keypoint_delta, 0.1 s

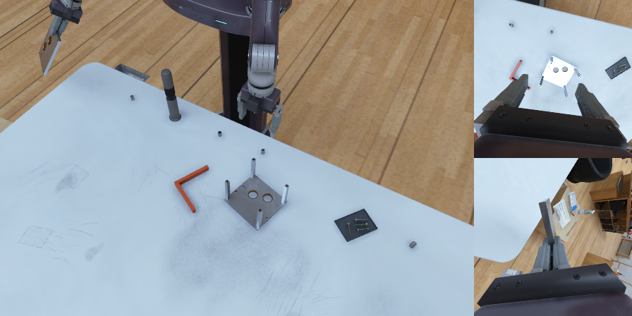R -664 830 1156, -60 75 -26, -69 -66 -29, 9. L 58 795 698, 0 100 0, 87 0 -50, 94. Base. Camera 1863, 0 81 58, 100 0 0

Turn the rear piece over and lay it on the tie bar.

R507484468527516509535533513 L500500500501500500501500500 B500500500
